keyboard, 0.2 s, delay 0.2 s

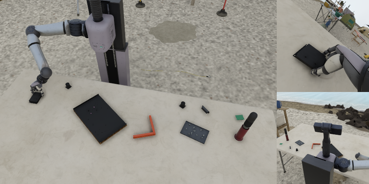R -704 1110 953, -5 97 -25, -97 0 22, 38, tips 13 4 106, 13 74 107, 5 36 57, -9 34 52. Base. Camera 1125, -1 76 65, 100 1 0

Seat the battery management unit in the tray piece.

> a1 r34 i6 l2 z8 thumb 0 -2 0 index 0 3 0 middle 0 0 4 ring 0 0 3
